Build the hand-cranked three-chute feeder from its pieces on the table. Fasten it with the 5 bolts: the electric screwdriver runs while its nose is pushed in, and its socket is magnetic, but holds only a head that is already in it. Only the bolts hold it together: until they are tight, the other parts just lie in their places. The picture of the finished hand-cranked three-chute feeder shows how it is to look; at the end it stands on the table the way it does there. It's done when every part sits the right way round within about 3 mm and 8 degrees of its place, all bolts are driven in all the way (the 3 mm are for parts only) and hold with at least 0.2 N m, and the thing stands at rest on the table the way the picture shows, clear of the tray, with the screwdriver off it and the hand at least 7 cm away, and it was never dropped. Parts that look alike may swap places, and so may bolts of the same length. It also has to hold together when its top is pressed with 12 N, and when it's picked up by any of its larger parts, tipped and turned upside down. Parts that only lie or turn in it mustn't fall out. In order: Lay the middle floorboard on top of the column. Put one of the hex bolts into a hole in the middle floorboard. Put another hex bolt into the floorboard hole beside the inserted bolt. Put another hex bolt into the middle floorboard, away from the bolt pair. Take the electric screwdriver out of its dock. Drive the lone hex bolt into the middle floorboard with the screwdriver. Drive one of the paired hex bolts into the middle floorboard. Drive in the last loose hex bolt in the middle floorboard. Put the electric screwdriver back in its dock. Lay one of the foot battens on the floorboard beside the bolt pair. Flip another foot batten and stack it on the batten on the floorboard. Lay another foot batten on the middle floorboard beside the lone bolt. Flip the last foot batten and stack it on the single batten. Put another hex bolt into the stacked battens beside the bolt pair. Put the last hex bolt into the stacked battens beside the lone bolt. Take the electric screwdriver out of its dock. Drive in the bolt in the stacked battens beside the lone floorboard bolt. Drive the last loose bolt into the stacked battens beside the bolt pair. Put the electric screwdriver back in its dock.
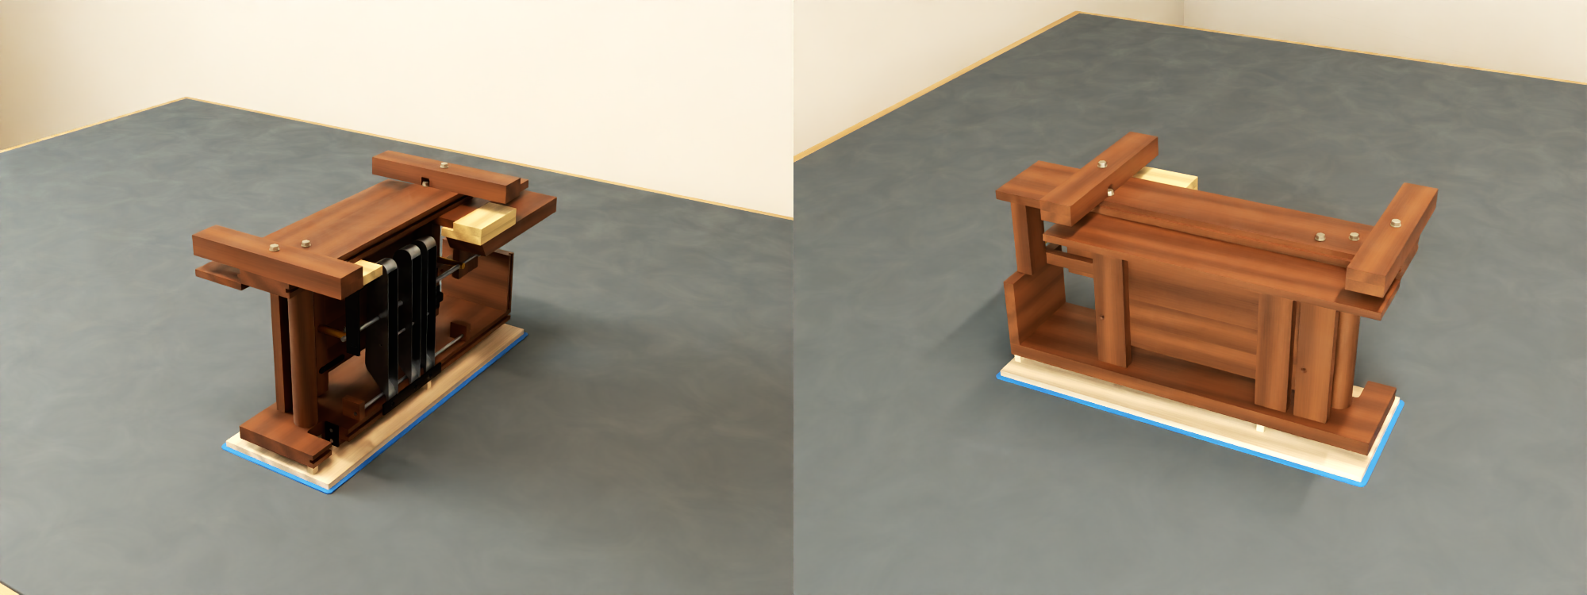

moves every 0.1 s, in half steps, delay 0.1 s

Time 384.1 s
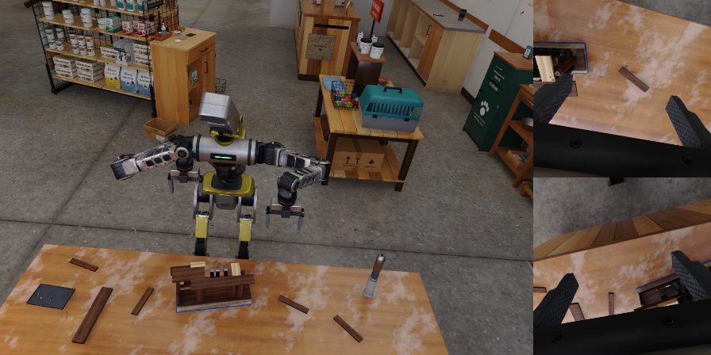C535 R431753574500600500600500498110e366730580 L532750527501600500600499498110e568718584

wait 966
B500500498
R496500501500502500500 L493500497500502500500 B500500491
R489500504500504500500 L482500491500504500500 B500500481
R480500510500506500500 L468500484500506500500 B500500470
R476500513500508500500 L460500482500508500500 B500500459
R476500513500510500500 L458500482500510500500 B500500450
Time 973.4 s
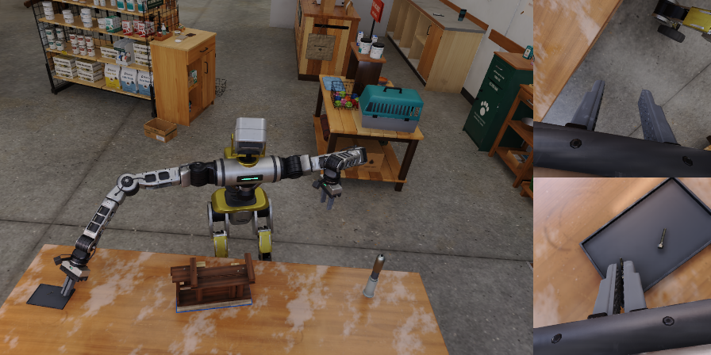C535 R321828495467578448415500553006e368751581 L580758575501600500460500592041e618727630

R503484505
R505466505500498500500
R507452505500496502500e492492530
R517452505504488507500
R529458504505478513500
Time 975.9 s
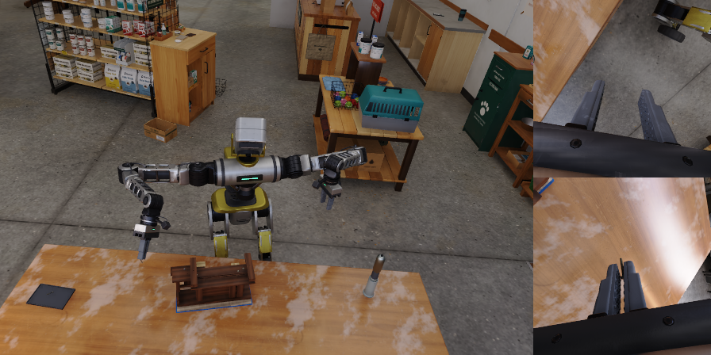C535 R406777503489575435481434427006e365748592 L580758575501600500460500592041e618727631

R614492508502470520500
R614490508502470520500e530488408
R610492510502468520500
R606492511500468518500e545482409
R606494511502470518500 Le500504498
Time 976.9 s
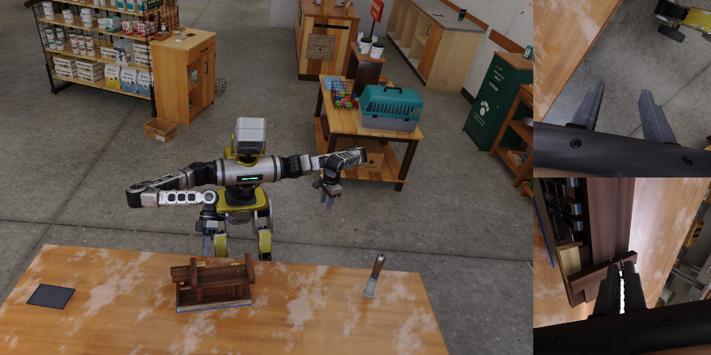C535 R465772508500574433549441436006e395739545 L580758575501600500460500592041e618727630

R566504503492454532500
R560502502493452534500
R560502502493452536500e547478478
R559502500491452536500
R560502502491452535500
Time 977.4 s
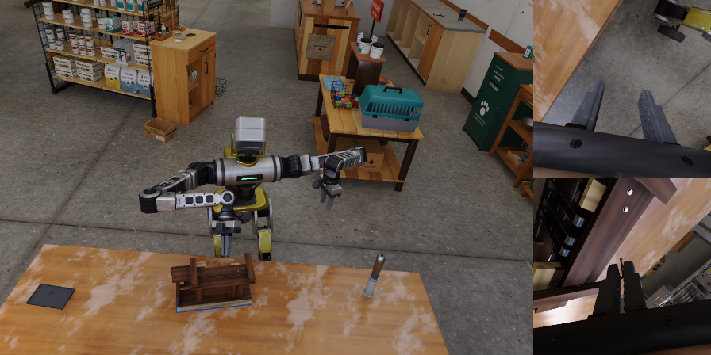C535 R480773509506571430584458465006e406736539 L580758575501600500460500592041e618727630

R562504506493452534500
R560506506493452534500
R558506505493454534500
R546506505493462528500
R534504505494472522500
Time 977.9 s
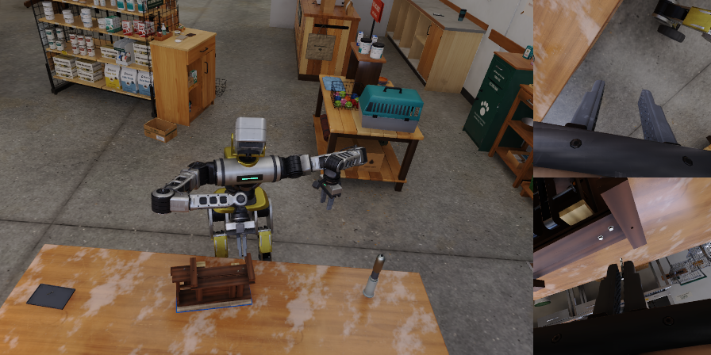C535 R497774510515569429599488509006e418732535 L580758575501600500460500592041e618727630

R519514504496482513500
R509528502
R502530502500498502500
R500524500
hold
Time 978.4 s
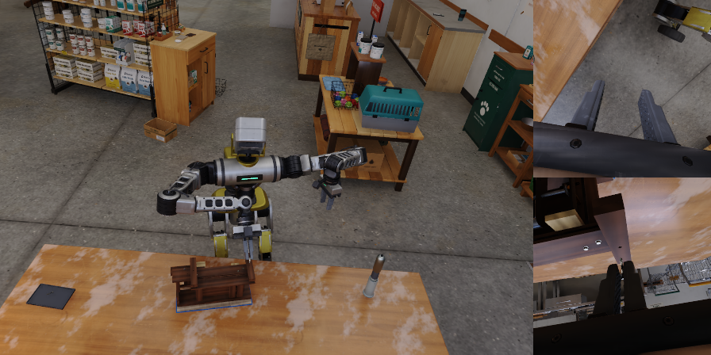C535 R502780511517569430597500524006e423733533 L580758575501600500460500592041e618727630

R498504500
hold
hold
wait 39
R502502500
R502502500498500502500
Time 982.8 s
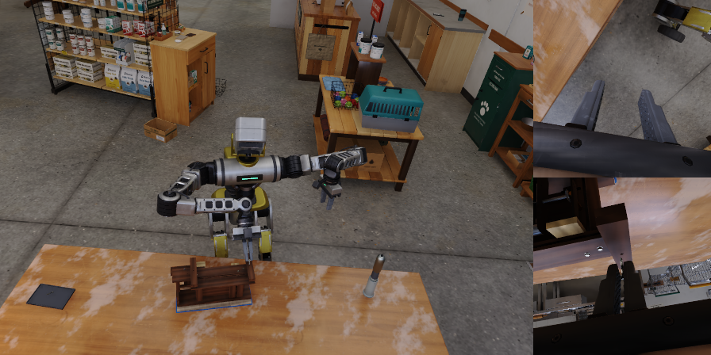C535 R502781511517569430597500524006e423733533 L580758575501600500460500592041e618727630

R502504500499500504500
hold
R500504500
R500504500
R500506500
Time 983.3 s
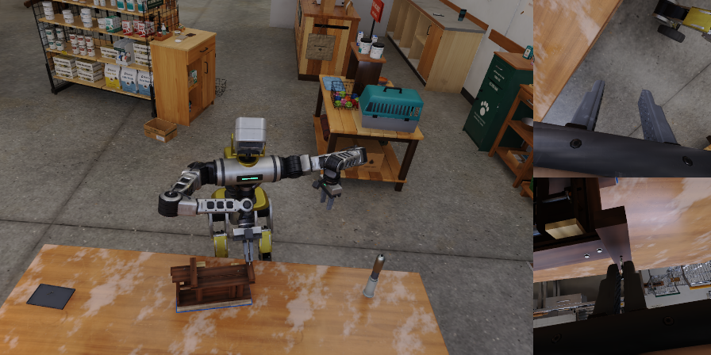C535 R502782511516569429597502524006e424733533 L580758575501600500460500592041e618727630

R500506500
R500504500
hold
hold
hold
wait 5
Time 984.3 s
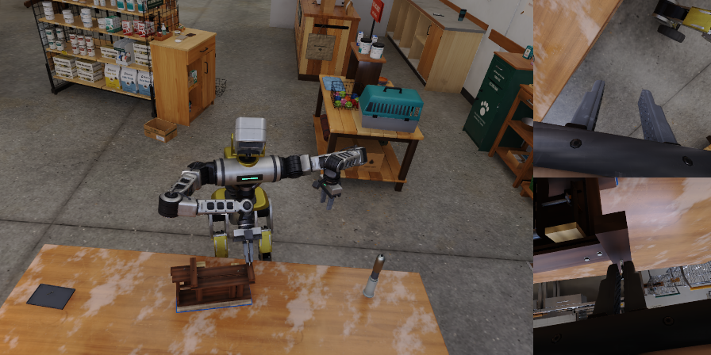C535 R502783511516569429597502524006e424734533 L580758575501600500460500592041e618727630

hold
R500502500
R500504498
hold
R500504500
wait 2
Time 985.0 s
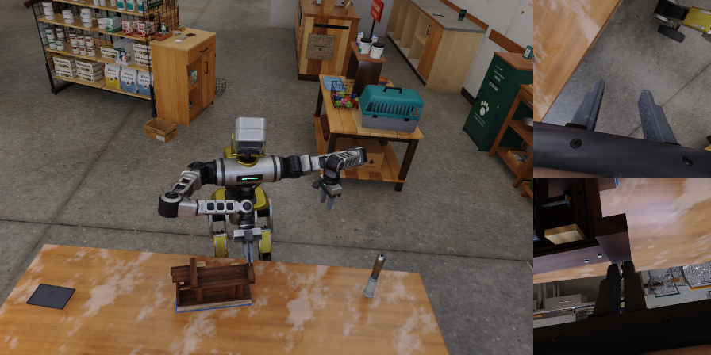C535 R502784511516569429597502524006e424734533 L580758575501600500460500592041e618727630

hold
hold
hold
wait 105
R500500498500500500514
R500500498500500500508
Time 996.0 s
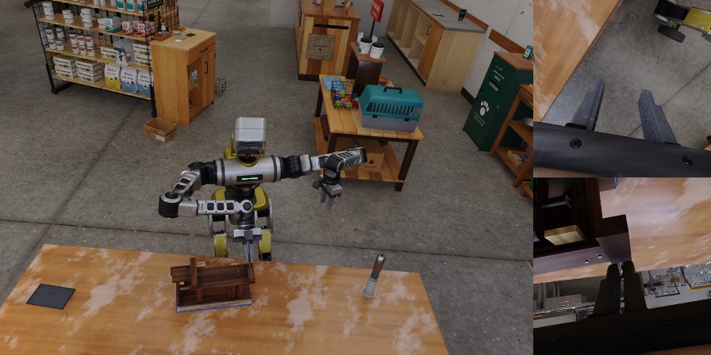C535 R502784511516569429597502524006e424734533 L580758575501600500460500592041e618727630

hold
hold
R500496502
R499486506
R498476511
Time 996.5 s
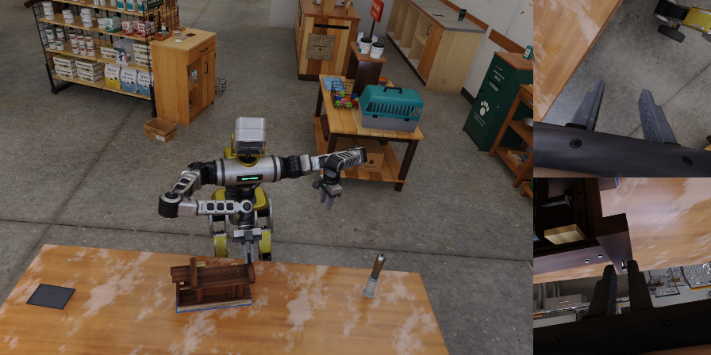C535 R502783511516569429597502524014e424734533 L580758575501600500460500592041e618727630

R496468513
R492470510500504500500
R487482505501510494500
R476496501502520487500
R461500500504532479500
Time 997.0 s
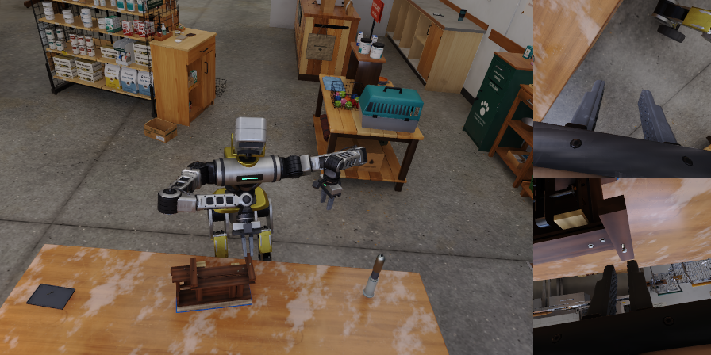C535 R499777513514569429598499519014e422731534 L580758575501600500460500592041e618727630

R449498498505542473500
R442498495504548469500
R442498495503550467500
R444498495503550467500
R444498495505552466500
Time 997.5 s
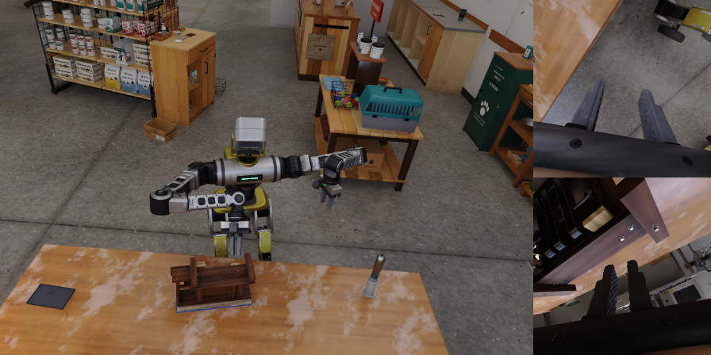C535 R487776512505569428595475482014e414735535 L580758575501600500460500592041e618727630

R442496495505552466500
R440496498503550467500e459506519
R438494498503550467500
R436496497504550469500
R429500494504548471500
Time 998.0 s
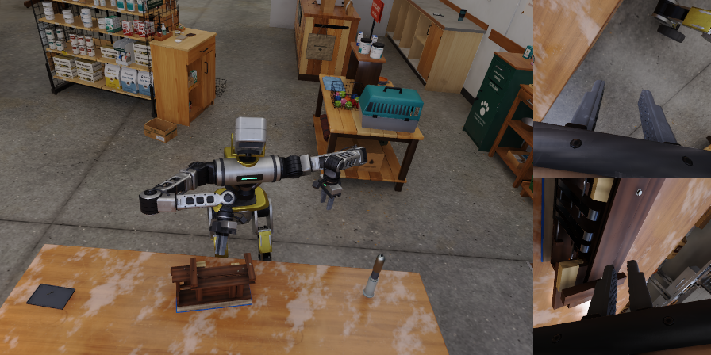C535 R469775511492573432559448438014e400739541 L580758575501600500460500592041e618727630

R421502492501544473500
R409504492497538476500
R401506494494536479500
R394508493492534481500
R393510493493534483500
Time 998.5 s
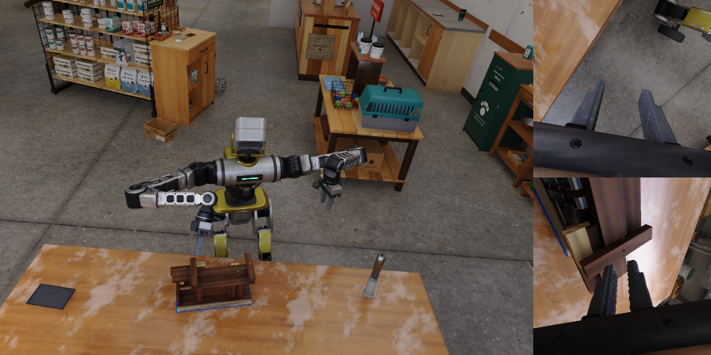C535 R448776510485575435522439424014e385743553 L580758575500600500460500592041e618727630

R393508493493534483500
R392508491494532483500
R390508490494532483500
R389510488493534483508
R391508487493534483500
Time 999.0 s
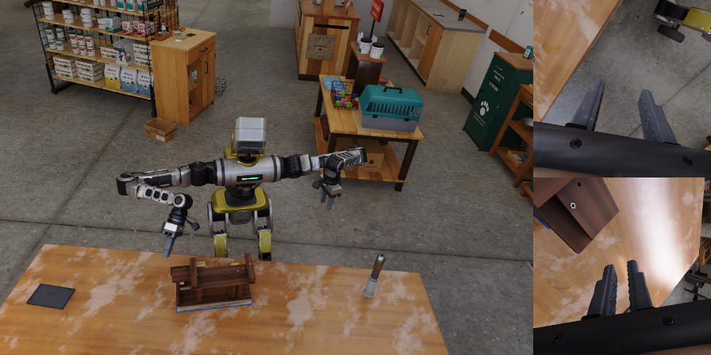C535 R418778507478574437488433427014e369747578 L580758575500600500460500592041e618727630

R392506489493532483500
R392508491493532483500
R390510492493534483500e492508553
R387510488493534483500
R389510488493534483500
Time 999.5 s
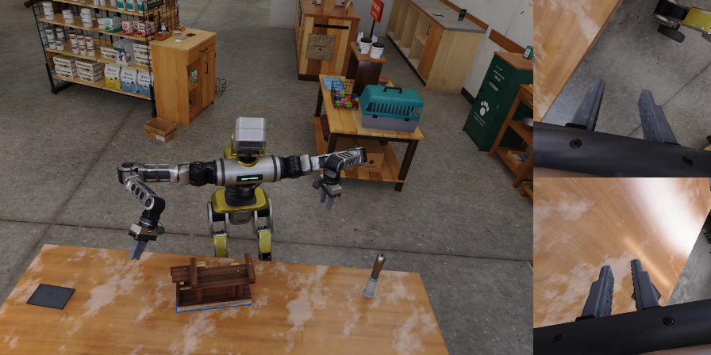C535 R389781504470574440455433440022e365748597 L580758575501600500460500592041e618727630

R391510487493534483500
R395512486493532483500e500506512
R398516488493532483500 Le500494502
R400518490490536482500e500506500
R409522494484540483500 Le502494502
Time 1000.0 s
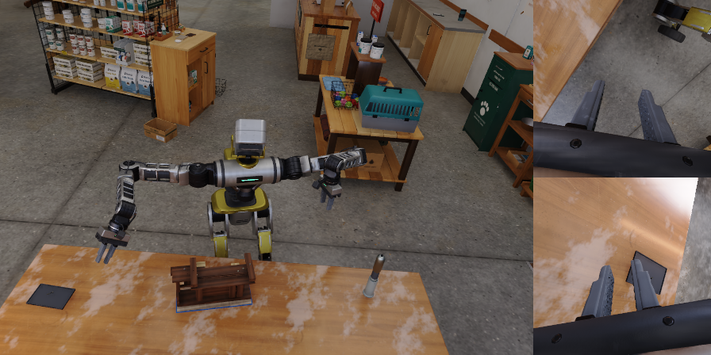C535 R357784500464576446427441466022e364748601 L580757575501600500460500592041e618727630

R422530495482542483500e501512496
R432534495478546482500 Le500494500
R440544496476550480500e500512490
R442542495474552481500 Le502494502
R440546498474552481500e502510481
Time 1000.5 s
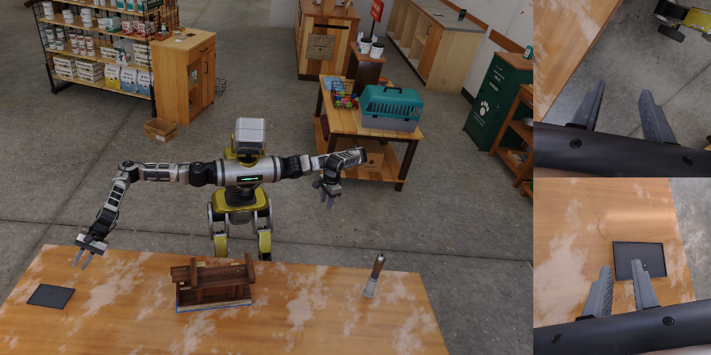C535 R338792499456573448413452506022e364748600 L580758575501600500460500592041e618727630

R440544496472550481500 Le500494502
R440550498474550481500e504510471
R440546496474552481500
R440550496474552483500
R442544495474550483500e510498449
